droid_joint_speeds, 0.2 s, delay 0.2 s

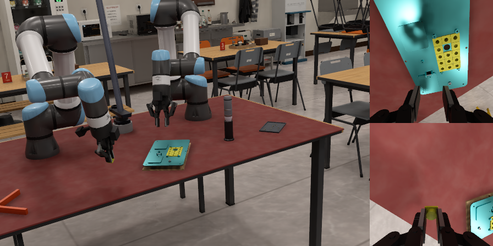R joints -5 23 92 97 79 127, 619 -293 897, -28 21 -94, -67 66 35, 14. L joints 32 7 121 147 88 163, 438 13 913, 27 -20 -94, 75 66 8, 32. Camera 1956 -728 1427, -83 47 -30, 50 86 -6

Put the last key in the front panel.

[-0.03, 0.15, -0.14, -1.04, -0.44, 0.10, 0.89, 0.43, -0.17, 0.40, 1.08, 0.23, -0.22, 0.59]
